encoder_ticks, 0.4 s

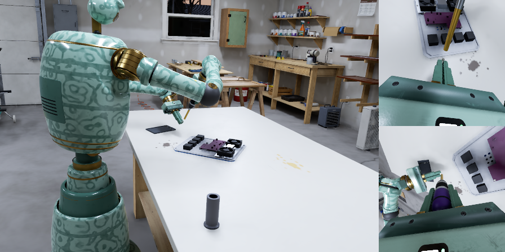R joints 66 47 -47 101 125 -106 -97, 506 -192 228, 4 49 -87, -7 -87 -50, 32. L joints 67 12 -76 69 111 -62 144, 513 -93 88, -6 -72 -69, -100 8 1, 2. Torso joints 306. Base. Camera -716 -1223 557, 72 63 -28, 66 -75 4
2797,2587,1509,3194,3467,839,948,32,2813,2181,1184,2838,3315,1347,3683,2,306,0,0,2048

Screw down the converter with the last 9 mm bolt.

2785,2580,1509,3197,3448,851,944,0,2805,2178,1189,2838,3310,1360,3675,0,307,0,0,2048
